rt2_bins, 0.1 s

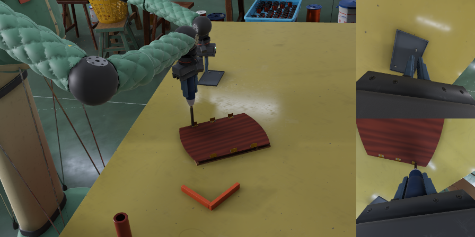R 656 80 935, -1 3 -100, -54 -84 -3, 36. L 607 496 823, 0 0 -100, -100 -5 0, 10. Camera 1040 -1172 1655, -28 80 -54, 96 28 -9

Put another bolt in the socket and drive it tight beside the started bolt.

0 128 128 128 128 128 128 255 128 128 129 129 128 138 232
